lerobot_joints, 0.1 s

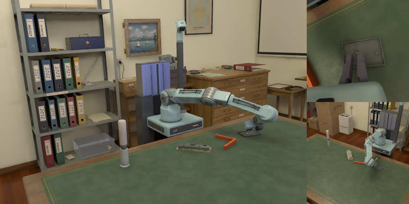R joints -1 77 48 42 -69 138 -8, 608 208 43, -72 16 -68, 21 98 0, 11. Torso joints 425. Base. Camera 1636 -1056 608, -84 49 -24, 51 86 -4
{"j1.pos": -0.8, "j2.pos": 77.4, "j3.pos": 47.6, "j4.pos": 42.3, "j5.pos": -69.2, "j6.pos": 138.5, "j7.pos": -8.4, "grip.pos": 15, "t1.pos": 425.1, "forward.pos": 0.0, "left.pos": 0.0, "turn_left.pos": 0.0}

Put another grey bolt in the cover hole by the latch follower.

{"j1.pos": -1.1, "j2.pos": 78.0, "j3.pos": 47.5, "j4.pos": 41.8, "j5.pos": -69.1, "j6.pos": 138.0, "j7.pos": -8.4, "grip.pos": 15, "t1.pos": 425.2, "forward.pos": 0.0, "left.pos": 0.0, "turn_left.pos": 0.0}
